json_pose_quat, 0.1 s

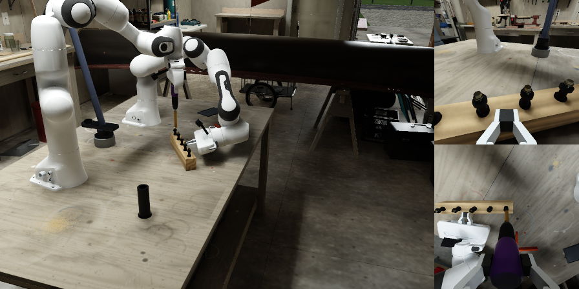R 338 105 1046, 0 0 -100, -58 82 0, 34. L 450 -15 829, -89 -42 -19, -43 90 0, 0. Camera 1007 -1458 1511, -26 88 -40, 96 29 2
{"right": {"position": [0.338, 0.105, 1.046], "rotation": [0.001, -0.303, 0.953, 0.000], "gripper": 0.034}, "left": {"position": [0.450, -0.015, 0.829], "rotation": [0.620, 0.168, -0.753, 0.141], "gripper": 0.000}}

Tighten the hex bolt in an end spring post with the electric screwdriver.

{"right": {"position": [0.337, 0.104, 1.042], "rotation": [-0.002, -0.303, 0.953, -0.007], "gripper": 0.025}, "left": {"position": [0.450, -0.014, 0.827], "rotation": [0.620, 0.169, -0.754, 0.140]}}
